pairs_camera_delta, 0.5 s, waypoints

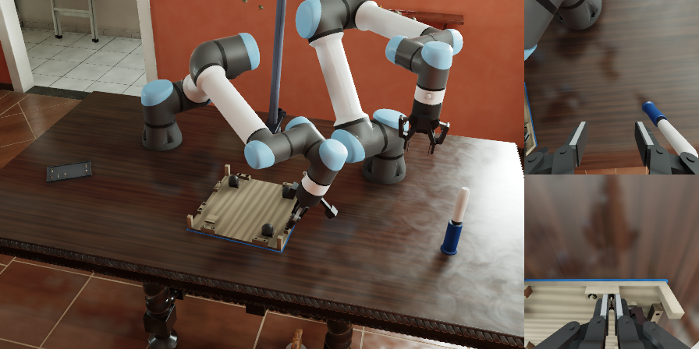R 90 137 1613, -35 70 62, -33 53 -78, 6. L 444 -80 1546, -1 83 56, 94 19 -27, 56. Camera 1075, 1 -83 -56

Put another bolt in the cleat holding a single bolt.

R: position x=+0 y=+9 z=+5 grip=-6 | L: position x=+0 y=+0 z=+0
